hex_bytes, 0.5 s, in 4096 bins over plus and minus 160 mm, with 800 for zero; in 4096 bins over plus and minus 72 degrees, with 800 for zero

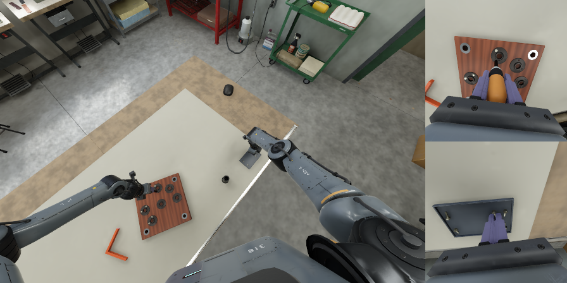R 300 1005 300, 16 98 -12, 60 0 80, 3. L -369 863 30, 0 100 1, 96 0 27, 31. Base. Camera 1023, 0 93 36, 100 0 0

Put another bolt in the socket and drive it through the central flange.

7F87F77E7800800800FFF80180982D800800800FF2800800800
